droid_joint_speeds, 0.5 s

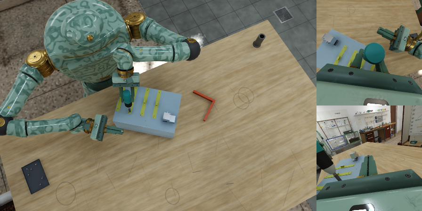R joints 116 50 -114 127 133 30 120, 551 -35 227, 58 82 -3, 82 -58 -1, 2. L joints 121 32 -67 132 122 -116 117, 449 52 296, 55 -27 -79, -39 -92 4, 33. Torso joints 182. Base. Camera 864 8 1384, -29 13 -95, 43 90 0

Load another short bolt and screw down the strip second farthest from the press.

[0.00, 0.00, 0.00, 0.00, 0.00, 0.00, 0.00, 1.00, 0.00, 0.00, 0.00, 0.00, 0.00, 0.00, 0.00, 0.99, 0.000, 0.000, 0.000, 0.000]
